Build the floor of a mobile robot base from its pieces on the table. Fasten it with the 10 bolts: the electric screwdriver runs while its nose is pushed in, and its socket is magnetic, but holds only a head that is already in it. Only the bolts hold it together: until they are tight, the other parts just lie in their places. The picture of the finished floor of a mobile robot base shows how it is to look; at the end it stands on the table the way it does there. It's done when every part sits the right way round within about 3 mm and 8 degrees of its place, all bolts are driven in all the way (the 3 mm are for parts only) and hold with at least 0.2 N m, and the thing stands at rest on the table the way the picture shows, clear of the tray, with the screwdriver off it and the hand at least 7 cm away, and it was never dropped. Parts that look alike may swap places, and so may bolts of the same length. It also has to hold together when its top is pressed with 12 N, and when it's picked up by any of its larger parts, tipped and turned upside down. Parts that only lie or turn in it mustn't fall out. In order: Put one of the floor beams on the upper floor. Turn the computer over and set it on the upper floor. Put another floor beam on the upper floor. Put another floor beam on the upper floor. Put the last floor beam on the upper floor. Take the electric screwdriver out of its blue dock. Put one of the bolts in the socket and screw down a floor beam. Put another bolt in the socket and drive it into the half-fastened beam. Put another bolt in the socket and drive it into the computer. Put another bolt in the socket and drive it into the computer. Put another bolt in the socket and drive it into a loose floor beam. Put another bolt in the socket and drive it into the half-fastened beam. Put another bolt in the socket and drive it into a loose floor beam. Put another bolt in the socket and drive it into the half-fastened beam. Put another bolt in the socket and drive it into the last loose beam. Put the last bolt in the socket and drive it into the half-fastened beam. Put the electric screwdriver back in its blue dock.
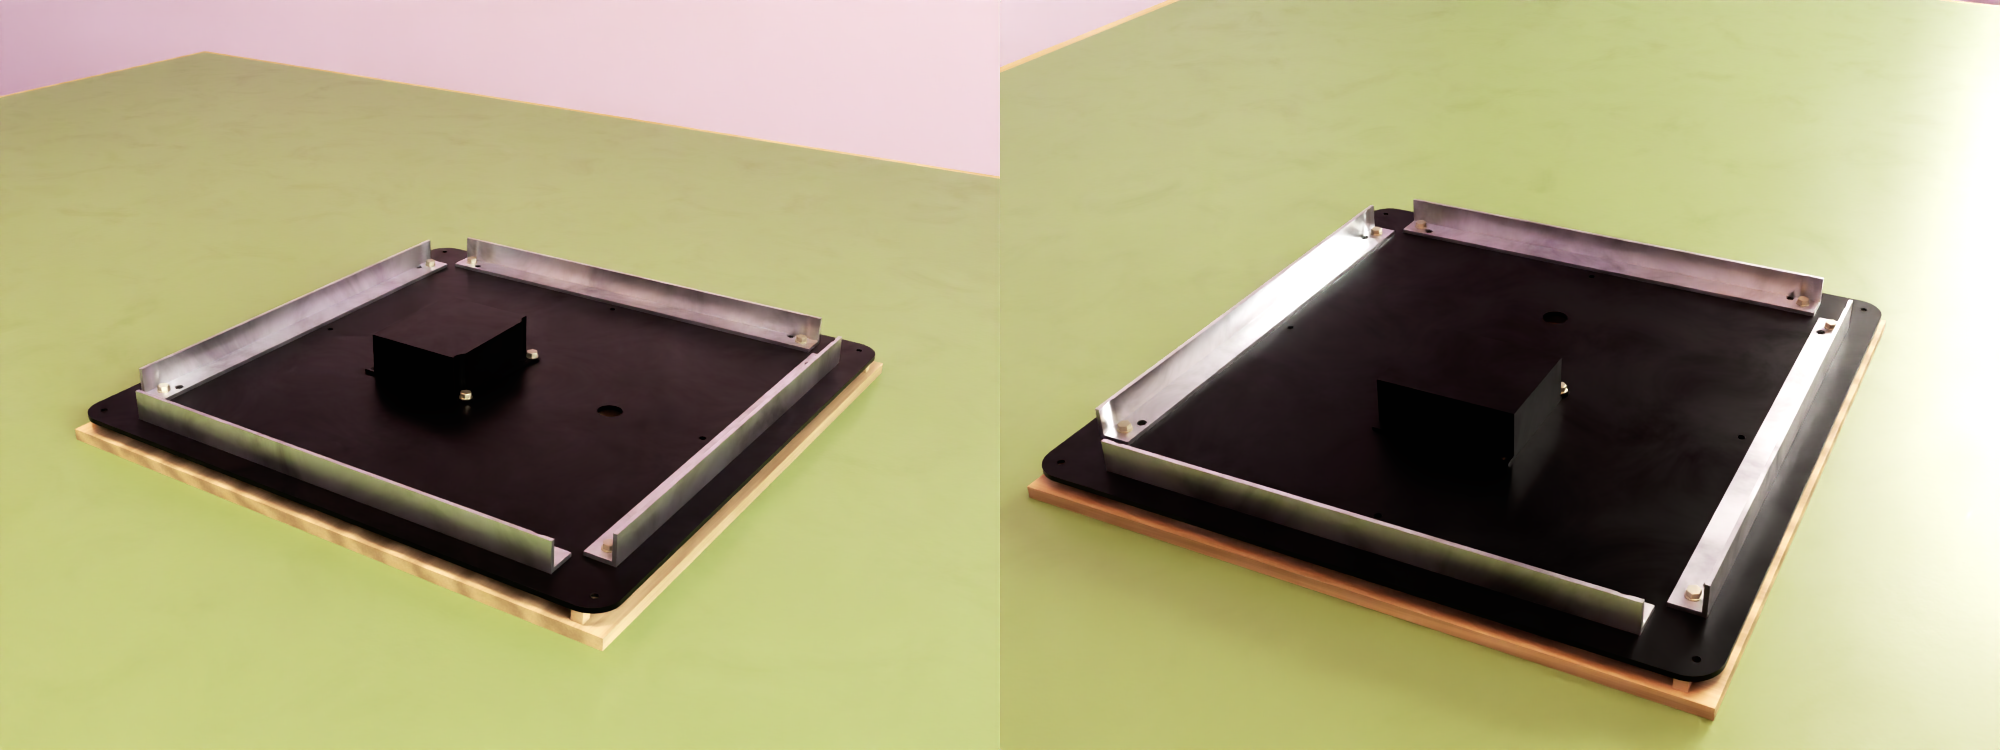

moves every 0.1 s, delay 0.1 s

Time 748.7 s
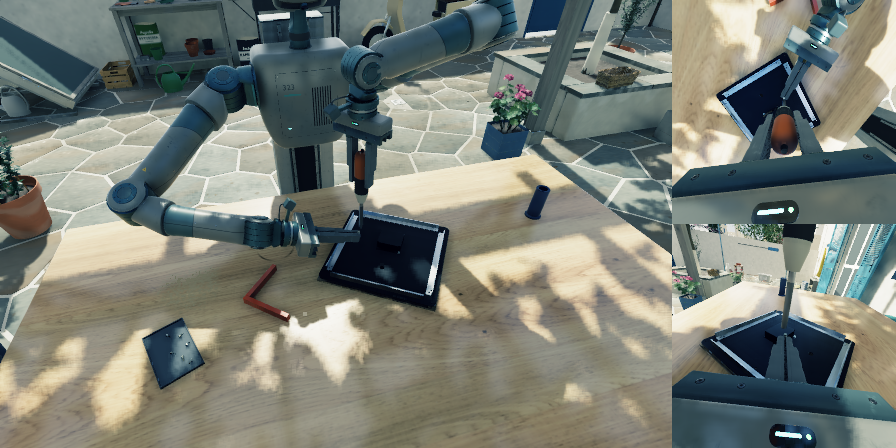C540 R510667435593528523524501403002e365636439 L511624436501600500423500564036e583546479

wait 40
L499499501
L497500499
L495502497
L496502497
L497502499
L499502500
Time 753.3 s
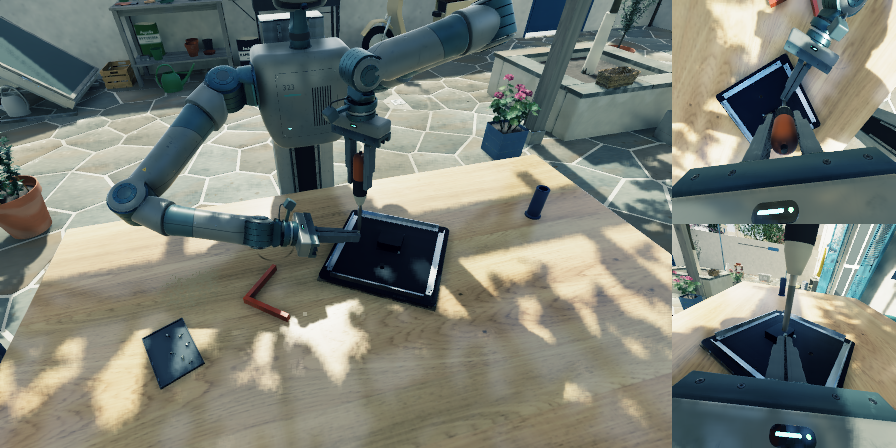C540 R510667435593528523524501403002e365636439 L510625435501600500423500564036e582546478

L500502501500502500500
L500502501500507500500
L501501501500517501500
L500501502500535501500e504512495
L500500502500551501500
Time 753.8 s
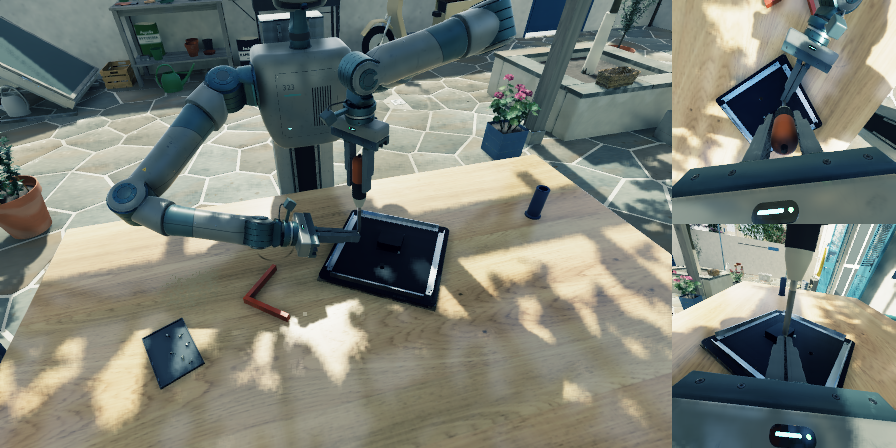C540 R510667435593528523524501403002e365636439 L509626435500600500431500572036e583549477

L500500503500562500500
L500500503500566500500e505521492
L501501503500567500500
L501500503500560500500
L501500502500539500500
